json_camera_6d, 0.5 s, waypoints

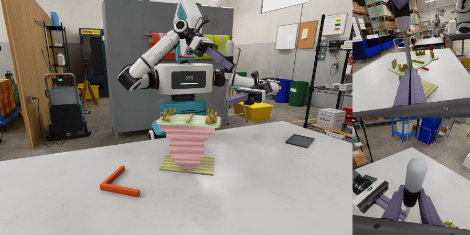R 212 -202 868, 73 64 -23, -47 25 -85, 32. L 215 -63 917, -80 27 -54, -60 -22 77, 2. Base. Camera 409, 0 -96 -27
{"right": {"position": [0.212, -0.202, 0.868], "rotation": [0.485, -0.728, -0.484, -0.475, 0.246, -0.845], "gripper": 0.032}, "left": {"position": [0.215, -0.063, 0.917], "rotation": [-0.092, -0.937, -0.336, -0.595, -0.219, 0.773], "gripper": 0.002}, "base": [0.000, 0.000, 0.000]}

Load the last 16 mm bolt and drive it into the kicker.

{"right": {"position": [0.213, -0.194, 0.870], "rotation": [0.491, -0.724, -0.485, -0.475, 0.245, -0.845], "gripper": 0.000}, "left": {"position": [0.215, -0.065, 0.917], "rotation": [-0.086, -0.940, -0.331, -0.596, -0.218, 0.773], "gripper": 0.000}, "base": [0.000, 0.000, 0.000]}
